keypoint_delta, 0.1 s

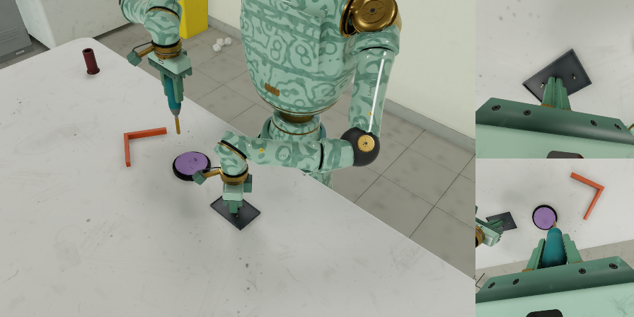R -163 628 863, 0 100 1, -72 -1 70, 33. L -7 851 672, 0 100 1, 4 -1 100, 2. Camera 1630, 0 71 71, 100 0 0

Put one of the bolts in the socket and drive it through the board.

R529498479494500504509501490 L501487499499501506498501497
